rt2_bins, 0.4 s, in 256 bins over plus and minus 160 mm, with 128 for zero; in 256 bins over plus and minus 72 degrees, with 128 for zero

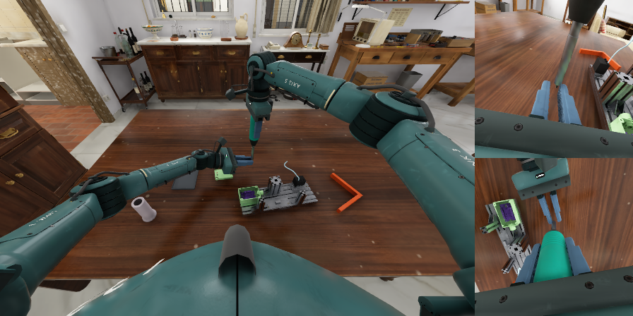R 578 -63 225, -1 0 -100, 98 21 -1, 36. L 577 -51 74, 25 -93 -27, -97 -26 0, 14. Base. Head 0 45. Camera 111 0 558, 71 0 -71, 0 -100 0

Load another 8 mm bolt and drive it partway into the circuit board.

0 128 128 128 128 128 128 254 126 133 129 128 128 128 223 128 128 128 128 128
